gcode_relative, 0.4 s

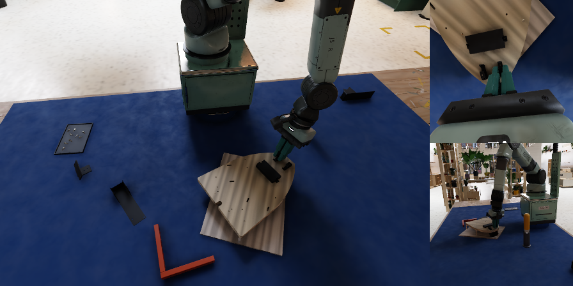R 345 149 82, 10 -24 -97, -90 -43 1, 9. Camera 740 -129 633, -65 12 -75, 16 99 2

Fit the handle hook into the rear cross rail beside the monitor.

G91 G1 X0.0 Y-0.1 Z-0.7 A0.0 B0.0 C0.0 S22.6
